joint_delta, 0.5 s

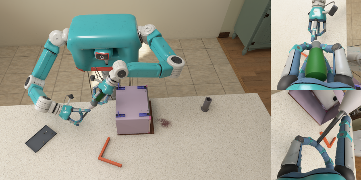R joints 40 37 -22 96 92 -74 40, 498 -118 118, 7 82 -57, 100 -5 5, 0, tips 0 -5 111, 83 0 119, 0 6 111, -75 0 122. L joints 85 41 -58 105 -95 63 -50, 468 -25 241, 21 -61 -76, -71 -63 31, 28, tips 0 23 122, 21 0 123, 0 -18 122, -21 0 122. Torso joints 365. Base. Camera 1139 148 1088, -65 2 -76, 5 100 -1

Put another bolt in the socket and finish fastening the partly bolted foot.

R537494486446540448473501t500505496i502500499m500490493r500500500 L501500500501500500501485t500476486i461496470m499538470r539496470
